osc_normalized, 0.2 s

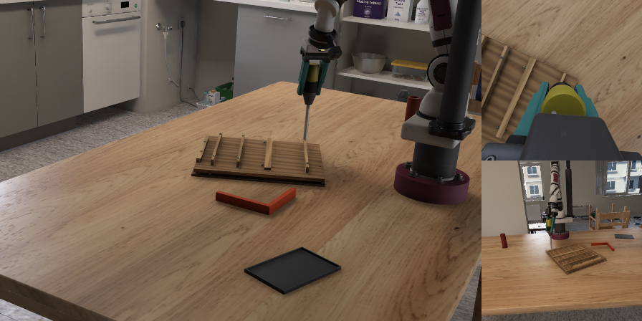R 362 -68 173, 21 -20 -96, -70 -71 0, 38. Camera -309 1556 567, 44 -84 -32, -87 -49 6

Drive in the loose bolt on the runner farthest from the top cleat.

[0.000, 0.000, 0.000, 0.000, 0.000, 0.000, 0.31]
